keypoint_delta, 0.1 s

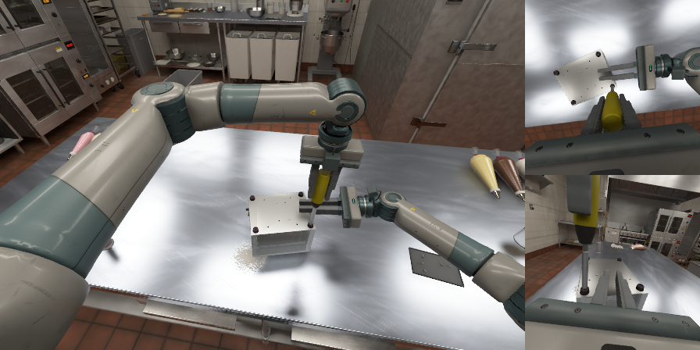R 130 577 458, -97 17 15, 15 0 99, 15. L 150 453 401, -1 100 0, 99 1 -15, 32. Camera 755, 0 69 72, 100 0 0

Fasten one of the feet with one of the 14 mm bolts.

R500500500 L500506500490499501510500498
